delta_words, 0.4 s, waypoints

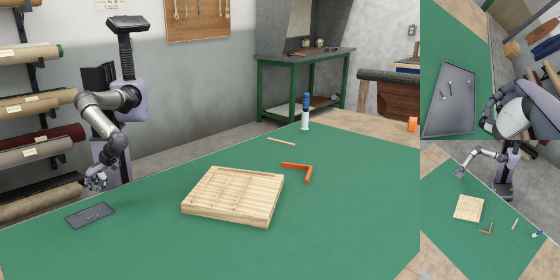R -429 578 1026, 0 100 1, -100 0 -8, 0, tips 14 33 90, 16 45 91, 6 36 58, -8 35 52. Base. Camera 654, -2 37 93, 100 4 0

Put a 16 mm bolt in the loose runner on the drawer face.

R right 29 up 9 away 16 tipaway 1 ccw 15 tipleft 1t501501499i500499500m500500499r500500500 B500500500
